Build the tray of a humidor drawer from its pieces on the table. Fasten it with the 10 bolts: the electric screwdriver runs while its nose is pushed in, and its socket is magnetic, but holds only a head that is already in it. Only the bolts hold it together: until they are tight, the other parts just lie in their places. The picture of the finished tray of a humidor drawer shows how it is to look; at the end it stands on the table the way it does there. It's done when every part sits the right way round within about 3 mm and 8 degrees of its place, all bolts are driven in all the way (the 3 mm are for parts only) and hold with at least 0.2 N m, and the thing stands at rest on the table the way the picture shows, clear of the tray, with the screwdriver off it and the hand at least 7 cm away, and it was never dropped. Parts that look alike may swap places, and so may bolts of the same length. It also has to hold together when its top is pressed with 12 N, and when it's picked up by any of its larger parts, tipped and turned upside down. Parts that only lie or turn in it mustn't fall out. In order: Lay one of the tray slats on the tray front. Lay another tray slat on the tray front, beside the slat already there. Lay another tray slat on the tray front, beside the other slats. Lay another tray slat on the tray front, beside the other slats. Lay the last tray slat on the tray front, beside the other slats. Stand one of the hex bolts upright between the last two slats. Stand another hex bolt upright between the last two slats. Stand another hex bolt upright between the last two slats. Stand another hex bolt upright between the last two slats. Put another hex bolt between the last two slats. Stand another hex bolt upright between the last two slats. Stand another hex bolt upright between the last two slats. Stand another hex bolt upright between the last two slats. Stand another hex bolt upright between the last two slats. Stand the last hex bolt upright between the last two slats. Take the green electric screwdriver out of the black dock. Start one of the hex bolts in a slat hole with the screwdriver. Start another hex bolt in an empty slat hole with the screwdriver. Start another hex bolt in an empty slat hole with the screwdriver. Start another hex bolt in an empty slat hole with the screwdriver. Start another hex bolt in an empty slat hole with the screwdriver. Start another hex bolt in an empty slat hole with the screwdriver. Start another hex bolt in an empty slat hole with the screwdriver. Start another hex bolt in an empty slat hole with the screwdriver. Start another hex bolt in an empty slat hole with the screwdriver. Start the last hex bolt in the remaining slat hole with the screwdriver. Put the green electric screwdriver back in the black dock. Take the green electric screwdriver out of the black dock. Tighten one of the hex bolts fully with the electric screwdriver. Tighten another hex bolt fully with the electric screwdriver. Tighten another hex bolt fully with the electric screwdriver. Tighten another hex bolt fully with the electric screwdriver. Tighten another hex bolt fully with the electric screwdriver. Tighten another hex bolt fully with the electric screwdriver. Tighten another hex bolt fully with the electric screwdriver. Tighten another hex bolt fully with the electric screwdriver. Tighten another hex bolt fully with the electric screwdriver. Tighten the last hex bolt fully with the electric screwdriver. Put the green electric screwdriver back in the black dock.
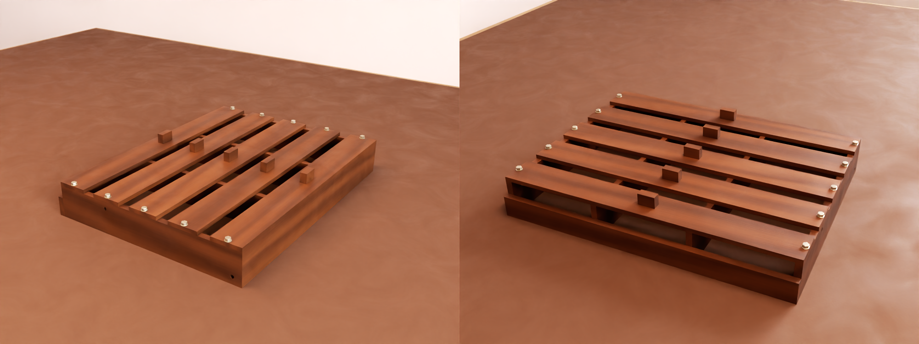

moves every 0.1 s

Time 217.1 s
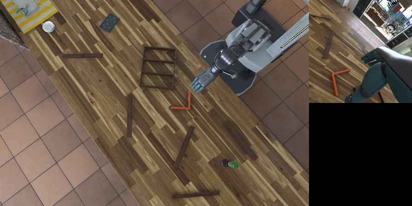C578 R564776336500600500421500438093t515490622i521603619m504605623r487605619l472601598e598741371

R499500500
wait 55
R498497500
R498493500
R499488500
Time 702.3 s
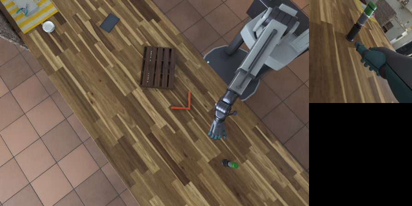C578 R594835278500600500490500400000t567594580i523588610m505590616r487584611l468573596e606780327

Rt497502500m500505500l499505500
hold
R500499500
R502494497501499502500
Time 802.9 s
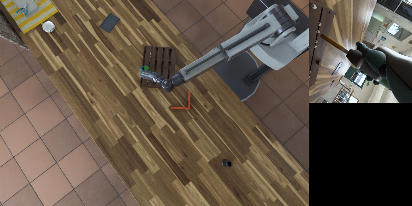C578 R479813383483526595403513479000t564597578i521544588m505535582r489534578l472542574e536788353

hold
R500499500499500500500
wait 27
R499500500
R497502499499498500500
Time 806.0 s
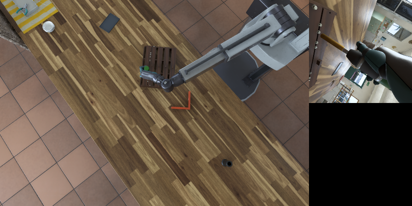C578 R479813383483526595403512479000t564597578i521544588m505535582r489534578l472542574e535788353

R496504499499496500500
R497504499500495500500
R498503500500495500500
R499503500
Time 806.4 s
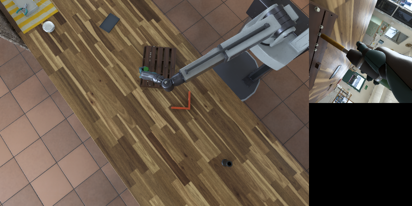C578 R477815382477526594404512473000t564597578i521544588m505535582r489534578l472542574e537790355

R500503500
R500502500
R500501500
hold
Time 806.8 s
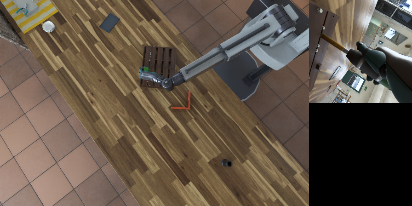C578 R477816382476526594405512472000t564597578i521544588m505535582r489534578l472542574e537791355

hold
Ri500497494
hold
hold
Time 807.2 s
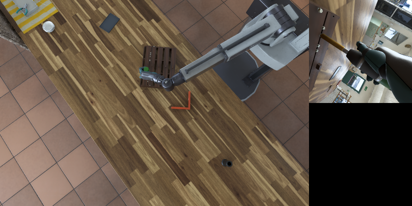C578 R477816382476526594405512472000t564597578i521544588m505535582r489534578l472542574e537790355

hold
hold
hold
hold
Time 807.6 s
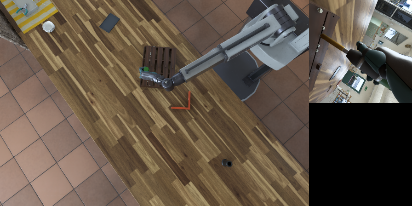C578 R477816382476526594405512472000t564597578i521544588m505535582r489534577l472542574e537790355

hold
Rm500499492
hold
hold
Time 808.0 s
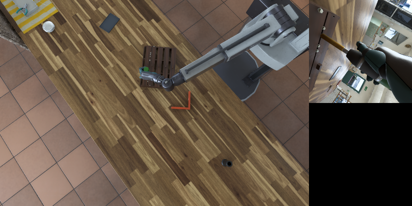C578 R477816382476526594405512472000t564597578i521544588m505535582r489534577l472542574e537791355

hold
hold
hold
hold
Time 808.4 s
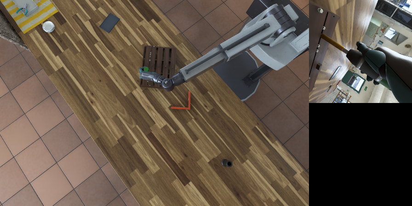C578 R477816382476526594405512472000t564597578i521544588m505535582r489534577l472542574e537791355

hold
hold
hold
hold
